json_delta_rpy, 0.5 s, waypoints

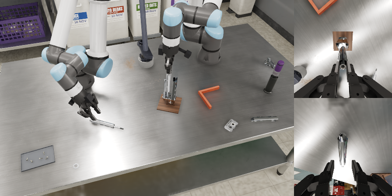R 407 -378 75, 28 41 -87, -82 57 0, 40. L 377 15 253, 0 0 -100, 86 -51 0, 15. Camera 1279 -348 1043, -67 19 -72, 27 96 -1

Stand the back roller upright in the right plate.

{"right": {"position": {"x": 0.0, "y": 0.0, "z": 0.1}}, "left": {"position": {"x": 0.0, "y": 0.0, "z": -11.2}, "grip": 0.00}}
